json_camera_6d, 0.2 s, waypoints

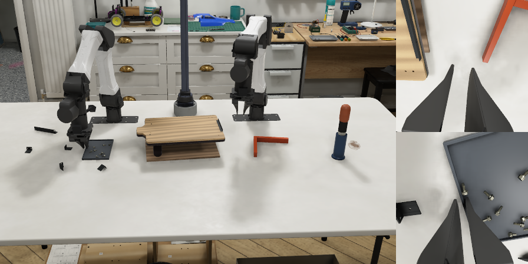R -417 50 1745, 1 92 39, 100 -1 0, 10. L 153 -73 1698, -4 93 35, 100 6 -5, 20. Camera 835, 0 -90 -44
{"right": {"position": [-0.417, 0.050, 1.745], "rotation": [0.001, -0.389, 0.921, 1.000, -0.008, -0.005], "gripper": 0.010}, "left": {"position": [0.153, -0.073, 1.698], "rotation": [0.070, -0.350, 0.934, 0.997, 0.062, -0.052], "gripper": 0.020}}

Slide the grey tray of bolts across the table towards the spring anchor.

{"right": {"position": [-0.417, 0.044, 1.740], "rotation": [0.001, -0.362, 0.932, 1.000, -0.002, -0.002], "gripper": 0.010}, "left": {"position": [0.116, -0.069, 1.714], "rotation": [0.015, -0.405, 0.914, 0.999, 0.032, -0.002], "gripper": 0.020}}
